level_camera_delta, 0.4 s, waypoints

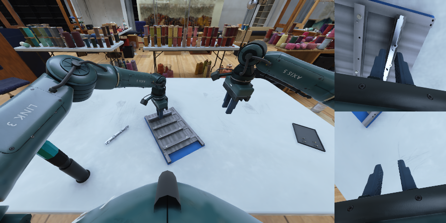R 251 301 357, 0 100 -1, 0 1 100, 30. L -42 440 460, 0 100 0, -46 0 89, 18. Base. Head 0 42. Camera 483, 0 67 74, 100 0 0

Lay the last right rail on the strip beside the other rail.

R500500500 L487458494
